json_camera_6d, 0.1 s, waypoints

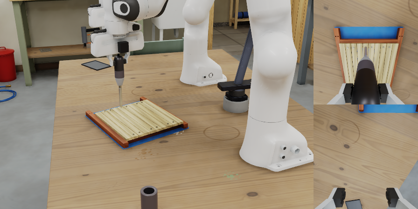R -186 -309 1638, 10 96 28, -84 23 -50, 60. L -140 -159 1399, 1 92 40, 84 -22 50, 36. Camera 625, -2 -92 -40
{"right": {"position": [-0.186, -0.309, 1.638], "rotation": [0.539, 0.185, -0.822, -0.837, 0.229, -0.497], "gripper": 0.060}, "left": {"position": [-0.140, -0.159, 1.399], "rotation": [-0.543, -0.331, 0.772, 0.840, -0.222, 0.496], "gripper": 0.036}}

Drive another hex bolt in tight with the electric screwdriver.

{"right": {"position": [-0.186, -0.309, 1.638], "rotation": [0.538, 0.181, -0.824, -0.837, 0.231, -0.496], "gripper": 0.060}, "left": {"position": [-0.140, -0.155, 1.400], "rotation": [-0.543, -0.320, 0.776, 0.839, -0.222, 0.496], "gripper": 0.000}}
